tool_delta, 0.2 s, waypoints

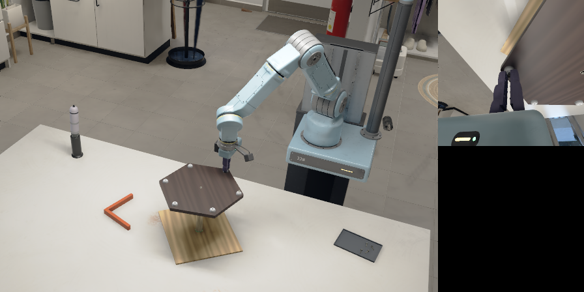R 84 1047 1438, 0 100 0, -45 0 -89, 6. Base. Camera 1266, 3 56 83, 100 -6 0

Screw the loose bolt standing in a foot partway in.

R498501502500500554494
